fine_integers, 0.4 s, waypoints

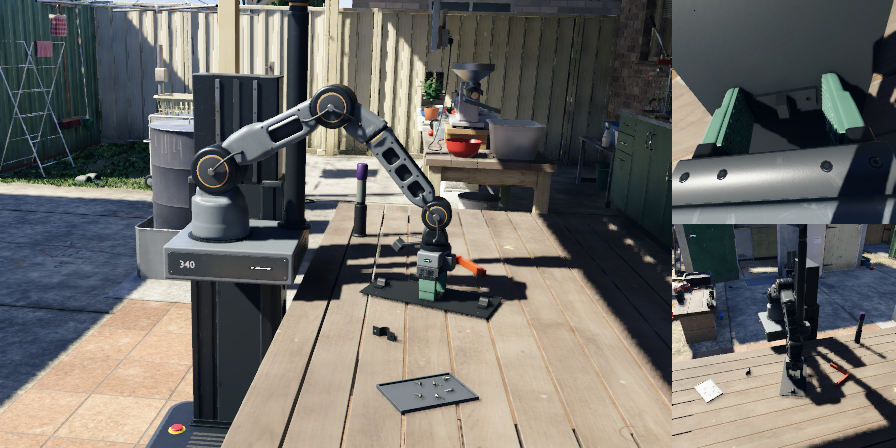R 100 520 21, 0 2 -100, -92 39 1, 62. Base. Camera 1658 388 571, -97 -6 -25, -7 100 3
10043,52023,2074,-17338,26070,220,6182,0,0,0

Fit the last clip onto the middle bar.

10697,51862,5267,-15661,27095,214,4486,3,0,-3
